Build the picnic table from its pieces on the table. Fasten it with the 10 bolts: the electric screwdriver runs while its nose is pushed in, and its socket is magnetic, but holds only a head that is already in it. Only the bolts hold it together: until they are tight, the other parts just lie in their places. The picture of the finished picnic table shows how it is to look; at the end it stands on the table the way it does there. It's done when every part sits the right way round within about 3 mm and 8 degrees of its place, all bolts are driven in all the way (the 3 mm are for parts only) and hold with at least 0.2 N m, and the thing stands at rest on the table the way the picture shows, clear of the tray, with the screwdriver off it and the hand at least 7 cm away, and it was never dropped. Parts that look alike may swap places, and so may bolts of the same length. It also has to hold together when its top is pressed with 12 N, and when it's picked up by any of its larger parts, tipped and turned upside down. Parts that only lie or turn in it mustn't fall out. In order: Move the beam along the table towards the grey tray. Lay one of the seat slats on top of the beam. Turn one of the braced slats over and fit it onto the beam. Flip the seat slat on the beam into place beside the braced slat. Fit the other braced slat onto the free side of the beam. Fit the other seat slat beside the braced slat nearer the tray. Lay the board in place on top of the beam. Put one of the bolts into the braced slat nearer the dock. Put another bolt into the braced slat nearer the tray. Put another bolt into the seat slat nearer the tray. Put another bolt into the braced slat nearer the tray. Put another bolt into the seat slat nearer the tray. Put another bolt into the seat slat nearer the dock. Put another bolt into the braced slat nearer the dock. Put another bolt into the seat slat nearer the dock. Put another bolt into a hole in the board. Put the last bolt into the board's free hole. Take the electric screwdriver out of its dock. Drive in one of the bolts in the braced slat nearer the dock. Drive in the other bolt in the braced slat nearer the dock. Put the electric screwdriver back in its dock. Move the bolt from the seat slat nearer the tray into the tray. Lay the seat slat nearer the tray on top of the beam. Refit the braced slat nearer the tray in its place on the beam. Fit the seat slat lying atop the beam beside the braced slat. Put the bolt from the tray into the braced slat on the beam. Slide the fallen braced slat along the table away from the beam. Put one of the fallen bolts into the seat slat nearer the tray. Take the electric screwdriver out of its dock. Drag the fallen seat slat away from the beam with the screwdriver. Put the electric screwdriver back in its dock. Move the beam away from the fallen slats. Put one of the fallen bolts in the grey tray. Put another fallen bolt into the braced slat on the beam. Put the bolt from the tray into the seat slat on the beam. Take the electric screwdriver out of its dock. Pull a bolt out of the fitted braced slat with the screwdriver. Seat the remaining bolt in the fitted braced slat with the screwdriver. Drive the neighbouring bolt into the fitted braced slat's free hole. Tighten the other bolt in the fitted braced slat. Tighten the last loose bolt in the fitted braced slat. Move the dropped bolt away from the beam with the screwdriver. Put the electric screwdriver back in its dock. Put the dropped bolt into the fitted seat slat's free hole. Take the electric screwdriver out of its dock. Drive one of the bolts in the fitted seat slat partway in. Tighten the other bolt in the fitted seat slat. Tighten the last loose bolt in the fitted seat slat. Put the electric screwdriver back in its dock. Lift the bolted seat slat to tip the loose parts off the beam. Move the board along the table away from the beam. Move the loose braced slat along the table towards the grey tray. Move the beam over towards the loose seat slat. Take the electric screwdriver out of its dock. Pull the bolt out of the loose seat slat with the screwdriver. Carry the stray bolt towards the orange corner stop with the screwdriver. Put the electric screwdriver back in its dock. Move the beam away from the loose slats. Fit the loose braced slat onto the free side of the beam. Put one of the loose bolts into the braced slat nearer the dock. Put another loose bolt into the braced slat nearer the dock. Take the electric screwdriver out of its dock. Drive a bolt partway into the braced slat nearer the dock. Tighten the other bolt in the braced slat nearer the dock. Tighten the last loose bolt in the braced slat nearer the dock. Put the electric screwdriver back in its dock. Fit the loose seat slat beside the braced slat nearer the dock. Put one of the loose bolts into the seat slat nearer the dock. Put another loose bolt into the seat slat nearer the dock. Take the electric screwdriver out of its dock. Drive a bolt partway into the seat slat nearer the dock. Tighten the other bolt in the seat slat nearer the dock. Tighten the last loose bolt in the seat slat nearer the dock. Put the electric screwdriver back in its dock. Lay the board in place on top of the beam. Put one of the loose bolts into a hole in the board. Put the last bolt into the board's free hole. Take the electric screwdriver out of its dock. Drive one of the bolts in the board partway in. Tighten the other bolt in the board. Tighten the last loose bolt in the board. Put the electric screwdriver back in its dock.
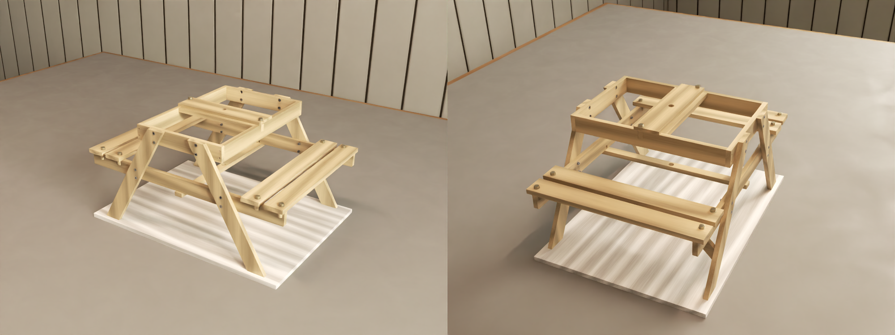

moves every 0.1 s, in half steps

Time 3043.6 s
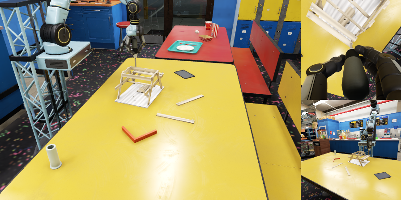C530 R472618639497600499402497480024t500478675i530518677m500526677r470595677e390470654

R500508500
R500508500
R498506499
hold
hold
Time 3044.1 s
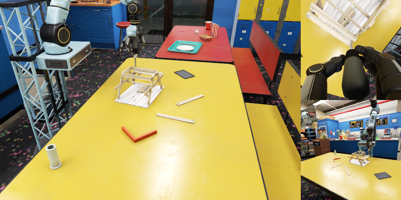C530 R472619639497600498402497480024t500478675i530518677m500526677r470595677e390471654

hold
R500504500
hold
hold
hold
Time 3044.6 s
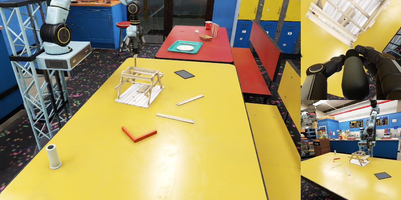C530 R472619639497600498402497480024t500478675i530518677m500526677r470595677e390471654

R500500500
R498496499
hold
hold
hold
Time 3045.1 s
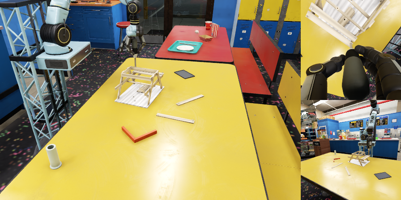C530 R472618639497600498402497480024t500478675i530518677m500526677r470595677e390470654

hold
hold
hold
hold
hold
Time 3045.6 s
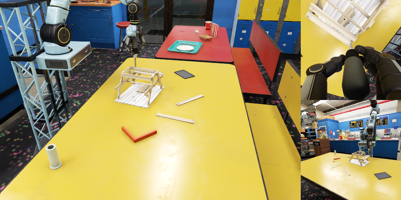C530 R472618639497600498402497480024t500478675i530518677m500526677r470595677e390470654

hold
hold
hold
hold
hold
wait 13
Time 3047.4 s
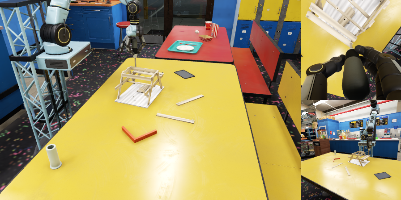C530 R472618639497600498402497480024t500478675i530518677m500526677r470595677e390470654

hold
hold
hold
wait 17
R502498501
hold
